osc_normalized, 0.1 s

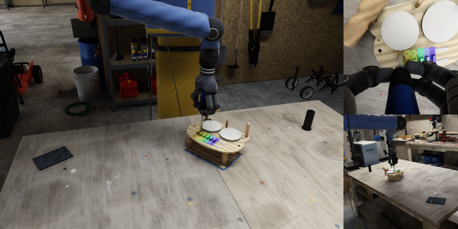R 677 114 192, 5 -5 -100, 82 57 1, 13, tips 0 -21 158, 15 15 159, -15 14 159. Base. Camera 1749 16 793, -87 -3 -50, -4 100 0

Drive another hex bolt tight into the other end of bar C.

[0.000, 0.004, 0.003, 0.000, 0.000, 0.000, 1.00, 0.000, 0.000, 0.000, 0.000, 0.000, 0.000, 0.000, 0.000, 0.000, 0.000, 0.000, 0.000]
